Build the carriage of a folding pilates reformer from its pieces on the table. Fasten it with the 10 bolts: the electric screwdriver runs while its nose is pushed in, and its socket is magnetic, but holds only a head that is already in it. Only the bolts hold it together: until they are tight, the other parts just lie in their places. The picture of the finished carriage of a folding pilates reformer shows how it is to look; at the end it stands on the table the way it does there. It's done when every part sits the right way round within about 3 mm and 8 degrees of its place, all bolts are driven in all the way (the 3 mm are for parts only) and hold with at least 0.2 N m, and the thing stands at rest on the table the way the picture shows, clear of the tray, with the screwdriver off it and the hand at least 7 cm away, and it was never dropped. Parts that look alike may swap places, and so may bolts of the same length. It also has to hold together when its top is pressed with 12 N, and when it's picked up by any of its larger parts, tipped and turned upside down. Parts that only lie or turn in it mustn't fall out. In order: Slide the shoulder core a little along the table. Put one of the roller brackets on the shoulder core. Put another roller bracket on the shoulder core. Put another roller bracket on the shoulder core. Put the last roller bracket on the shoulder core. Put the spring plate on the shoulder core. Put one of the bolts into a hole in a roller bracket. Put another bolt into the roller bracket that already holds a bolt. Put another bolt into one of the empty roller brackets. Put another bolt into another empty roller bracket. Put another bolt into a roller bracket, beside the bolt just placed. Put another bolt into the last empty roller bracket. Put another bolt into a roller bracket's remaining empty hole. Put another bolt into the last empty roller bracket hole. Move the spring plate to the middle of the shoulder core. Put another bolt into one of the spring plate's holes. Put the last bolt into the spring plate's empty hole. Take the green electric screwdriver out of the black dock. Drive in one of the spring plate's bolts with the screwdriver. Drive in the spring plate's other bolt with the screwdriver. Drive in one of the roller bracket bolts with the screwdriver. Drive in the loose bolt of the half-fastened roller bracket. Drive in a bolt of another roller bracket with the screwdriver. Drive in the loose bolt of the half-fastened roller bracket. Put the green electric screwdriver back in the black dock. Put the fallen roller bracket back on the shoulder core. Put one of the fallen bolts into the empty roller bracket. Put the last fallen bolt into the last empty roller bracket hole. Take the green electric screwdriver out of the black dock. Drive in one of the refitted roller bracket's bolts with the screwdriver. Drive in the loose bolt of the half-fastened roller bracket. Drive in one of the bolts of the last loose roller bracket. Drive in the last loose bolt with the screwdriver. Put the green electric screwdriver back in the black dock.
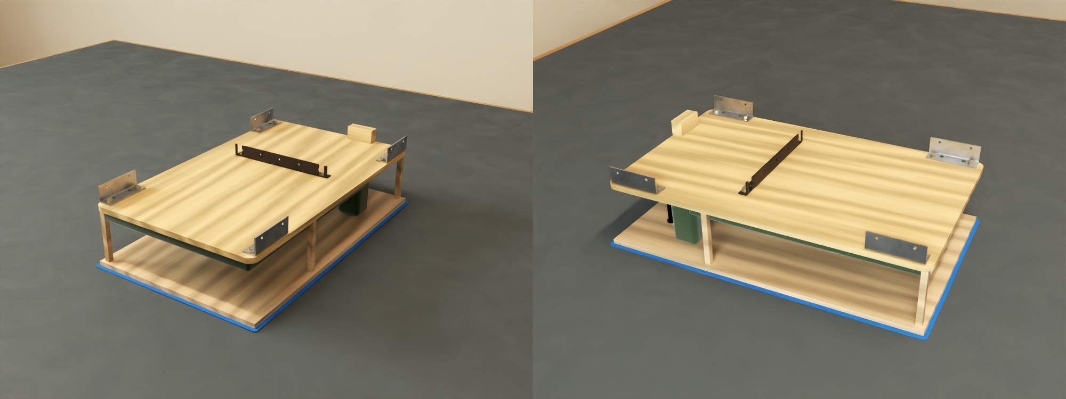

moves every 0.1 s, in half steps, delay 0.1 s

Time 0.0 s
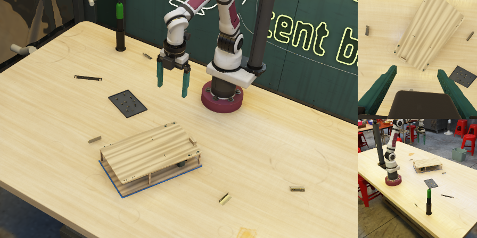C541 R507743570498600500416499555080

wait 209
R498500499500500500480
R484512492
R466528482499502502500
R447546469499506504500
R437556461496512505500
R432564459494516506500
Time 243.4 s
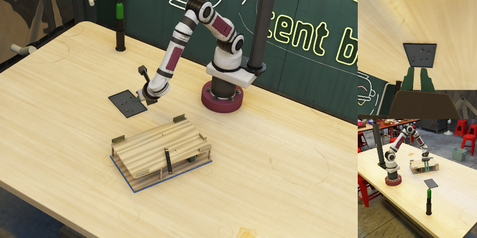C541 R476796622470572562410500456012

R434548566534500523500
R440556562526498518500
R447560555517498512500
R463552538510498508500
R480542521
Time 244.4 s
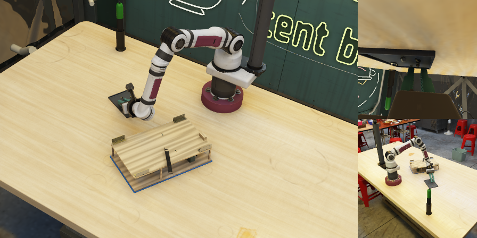C541 R459815639460549577410497456012

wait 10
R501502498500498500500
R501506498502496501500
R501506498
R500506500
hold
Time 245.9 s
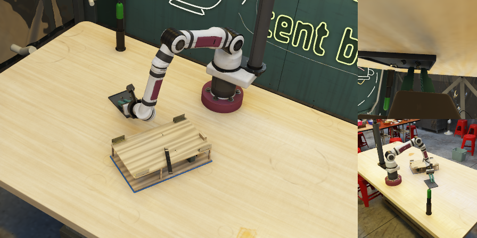C541 R459816639459549577411497454012

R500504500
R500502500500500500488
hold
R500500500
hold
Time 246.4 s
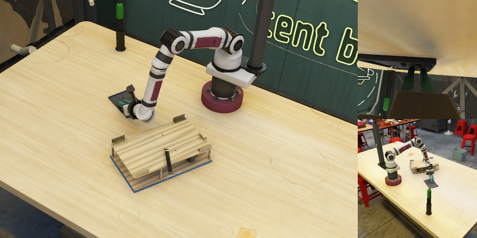C541 R459817639459549577411497454007

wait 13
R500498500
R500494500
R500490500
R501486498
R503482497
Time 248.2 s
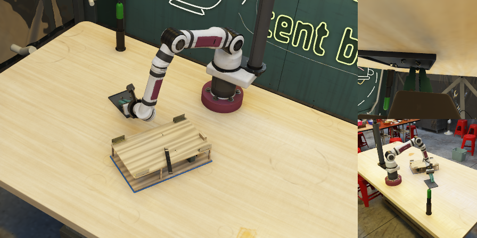C541 R459815639459549577411497454006

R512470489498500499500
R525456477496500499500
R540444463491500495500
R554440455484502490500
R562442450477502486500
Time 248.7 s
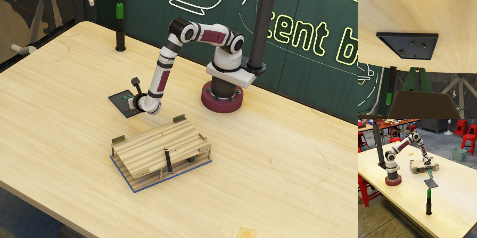C541 R465805633459554574412497453006

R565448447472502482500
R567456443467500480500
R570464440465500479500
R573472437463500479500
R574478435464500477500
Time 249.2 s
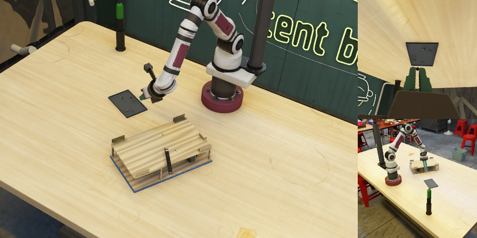C541 R482793619468577556412497453006

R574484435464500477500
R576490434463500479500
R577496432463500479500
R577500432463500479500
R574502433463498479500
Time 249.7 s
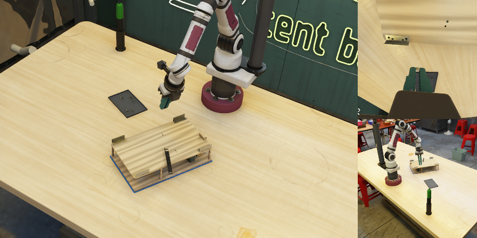C541 R502790602483595528412498453006

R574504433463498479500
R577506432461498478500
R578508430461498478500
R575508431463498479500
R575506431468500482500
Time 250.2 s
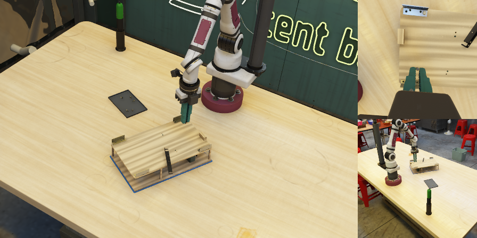C541 R521792585499600496412498452006

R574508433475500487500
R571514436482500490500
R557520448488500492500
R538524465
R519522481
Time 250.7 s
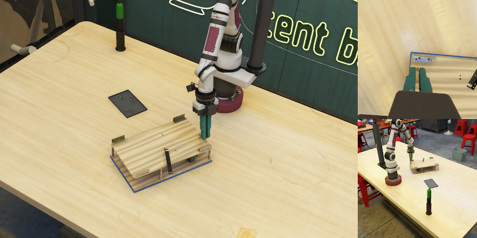C541 R538796570508598480412498452006

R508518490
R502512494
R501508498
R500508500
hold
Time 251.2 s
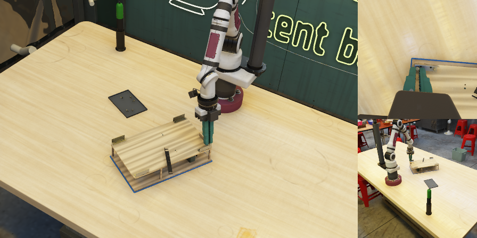C541 R539799568509597480412498452006

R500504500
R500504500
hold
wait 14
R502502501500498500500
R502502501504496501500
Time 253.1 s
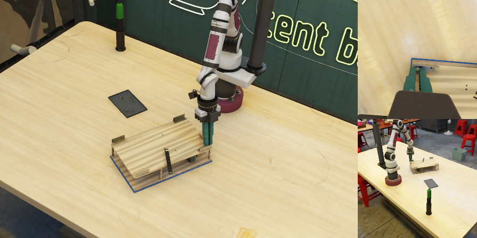C541 R539800568509597480412498452006

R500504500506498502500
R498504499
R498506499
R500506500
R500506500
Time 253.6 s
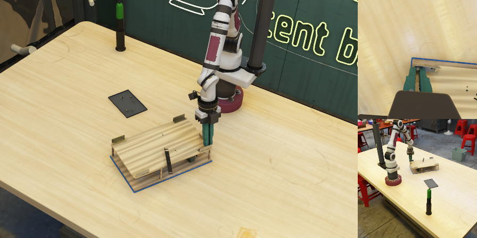C541 R539801568508598482413498451006

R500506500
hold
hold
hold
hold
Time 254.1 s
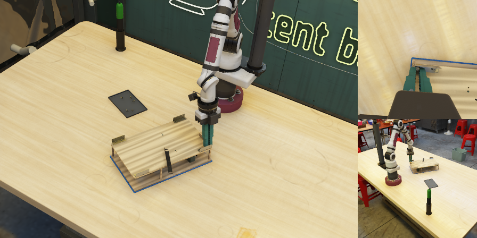C541 R539802568508598482413498451006

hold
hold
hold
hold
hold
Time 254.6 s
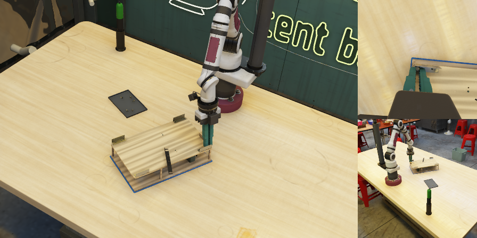C541 R539802568508598482413498451006

R500502500500500500514
R500502500500500500505
hold
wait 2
R500498500
R499496502
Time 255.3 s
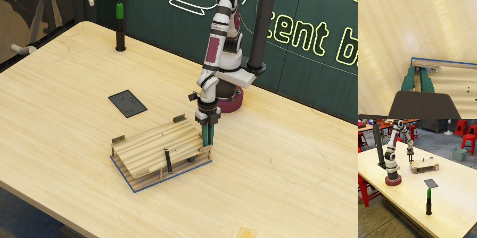C541 R539802568508598482413498451011

R499492502
R499490504
R499488504
R497490503
hold
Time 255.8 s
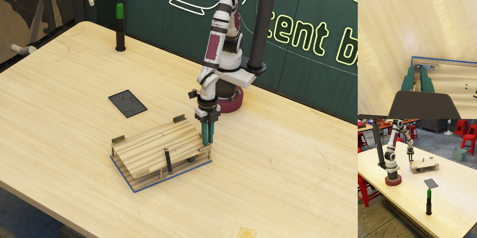C541 R539800569508598482413498451011

R499498502
hold
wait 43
R499492502
R494482504
R478476522502498501500
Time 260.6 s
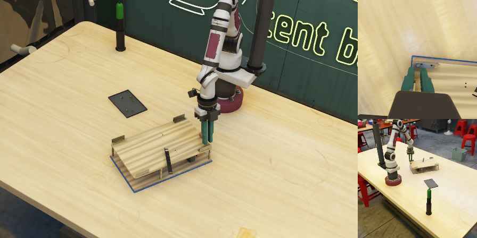C541 R539799569508598482413498451011

R458474540505498504500
R440474557511498510500
R430476567517496517500
R426478572524494523500
R424480573529494527500
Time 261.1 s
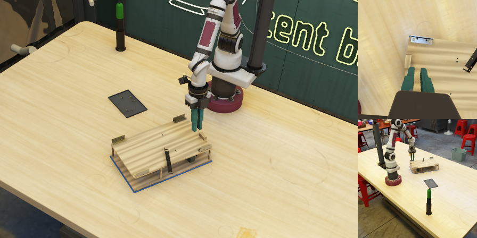C541 R527792580503599488414496449011

R422482572532494530500
R422484572534494531500
R424488571534494531500
R426492572536494530500
R424498571536494530500
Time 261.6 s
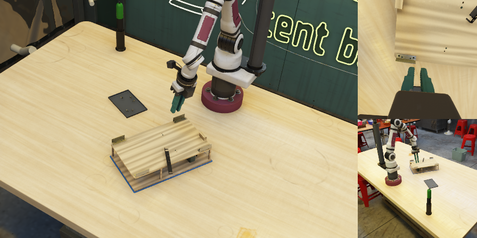C541 R508787598479597513419490442011

R422502572536494530500
R424508573534494529500
R424514573534494529500
R427520570536494530500
R430526567537494528500
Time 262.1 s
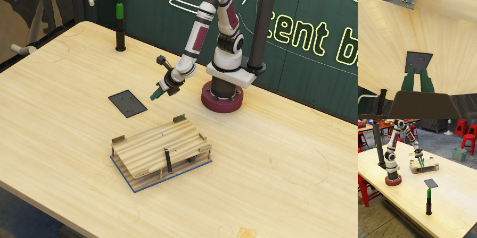C541 R491788615459584536424490436011

R431536563537494528500
R434544560535494527500
R437552558532496524500
R441556558527496520500
R448562552520496516500
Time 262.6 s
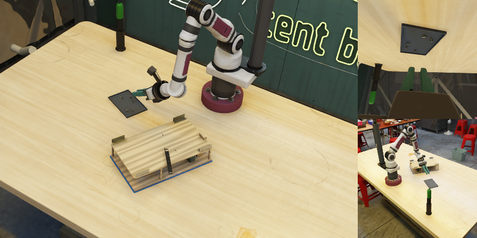C541 R474797631441557556429495430011

R458562542513496511500
R471552528
R485540514
R494528504
R497518501
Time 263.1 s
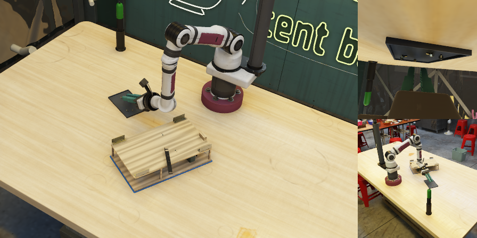C541 R463813642435543562430497429011

hold
R500502500500500500500
hold
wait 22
R500490500
R502478501499502504503
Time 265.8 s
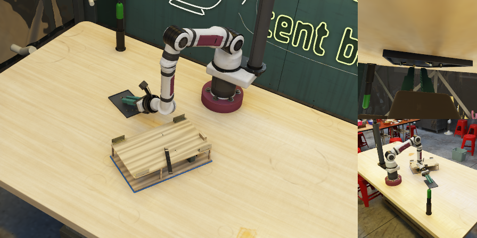C541 R462815642435543562430497429011

R503464503493516514500
R504456506488532523500
R505458504485544531496
R505466504482550532500
R505474504481554531500
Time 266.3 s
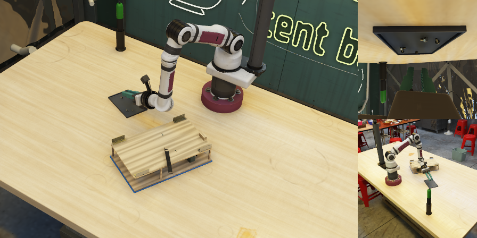C541 R463806643442539571419481444011

R505476504479556531500
R506478502477556530500
R506480502477556528500
R505482504476556526500
R505482504475556523500
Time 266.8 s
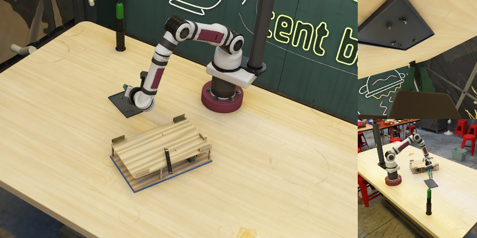C541 R465799644470543585413451494010

R505480504476556521500
R505482504474556520500
R505482504474558519500
R505482504473558516500
R505484504474560514500
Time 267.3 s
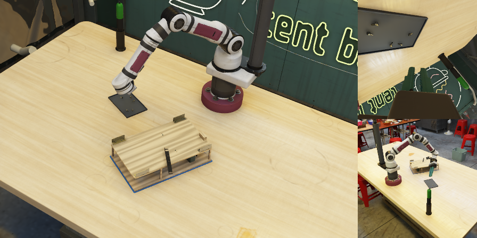C541 R466794646504560580435441548010

R506488506475560510500
R507498509476560507500
R506508508476562502500
R504516506475562500500
R504520506475560498500
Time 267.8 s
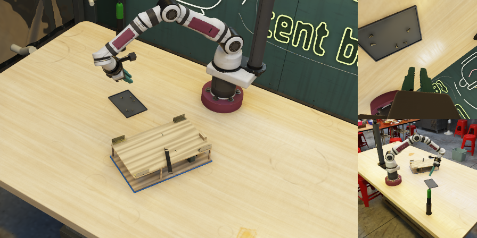C541 R468793648536577552478453585010

R503520503476560496500
R501520503475562493500
R499520502474562491500
R499520502474560491500
R499520502472558488500
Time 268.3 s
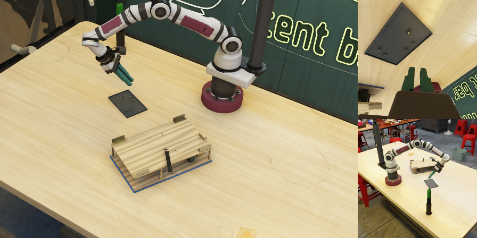C541 R469798649557582507527473592010

R497520501473558486500
R498520499472558484500
R499520502471556481500
R499520504469556479500
R499524504469554479500
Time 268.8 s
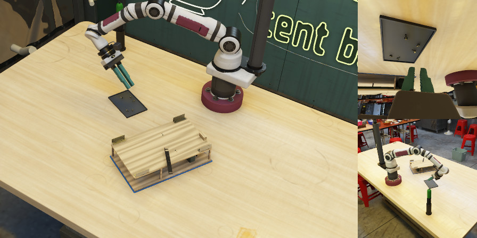C541 R469803650558569457569487572010

R499530504471550479500
R498534506473544480500
R499534504482528485500
R499530502490514492500
R500522500
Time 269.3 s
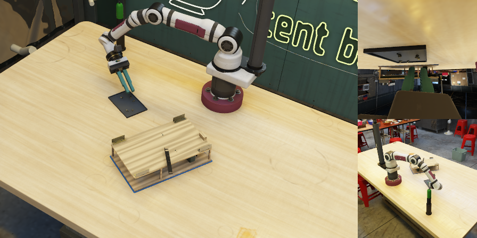C541 R469811651544545422589486542010

R500516500
hold
hold
hold
hold
